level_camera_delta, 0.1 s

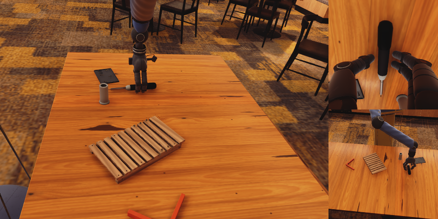R -60 686 1134, 2 100 1, 26 0 -96, 46, tips 0 -35 177, 15 33 178, -15 33 178. Base. Camera 708, 6 58 81, 100 -10 0

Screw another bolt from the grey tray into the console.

R499502500500500500491t500505500i500496501m500496501
